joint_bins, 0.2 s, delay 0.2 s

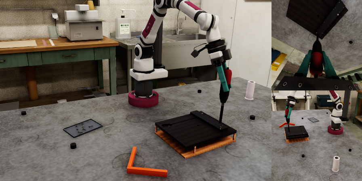R joints -8 28 84 -2 57 -49, 506 112 236, 30 21 -93, -57 82 0, 34. Camera 1182 -538 537, -87 36 -34, 38 92 0

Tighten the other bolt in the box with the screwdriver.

128 128 128 128 128 128 1
